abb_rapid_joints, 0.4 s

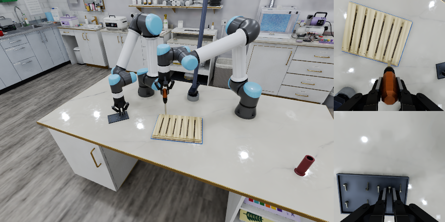R joints -24 0 144 144 90 -71, 416 -433 28, 0 0 -100, -73 68 0, 10. L joints 51 14 92 107 91 -99, 322 -117 224, 1 0 -100, 49 -87 0, 29. Camera 1223 292 805, -73 -32 -60, -39 92 -3
T_ROB_R: MoveAbsJ [-24.1,0.3,144.2,144.2,90.1,-71.1], vmax, fine, tool0;
T_ROB_R: g_MoveTo 10.0;
T_ROB_L: MoveAbsJ [51.3,14.4,92.1,106.7,90.7,-99.1], vmax, fine, tool0;
T_ROB_L: g_MoveTo 28.8;

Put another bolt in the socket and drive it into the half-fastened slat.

T_ROB_R: MoveAbsJ [-24.1,0.6,144.3,144.5,90.0,-71.0], vmax, fine, tool0;
T_ROB_L: MoveAbsJ [51.3,14.4,92.9,107.9,90.6,-99.0], vmax, fine, tool0;
T_ROB_L: g_MoveTo 10.0;
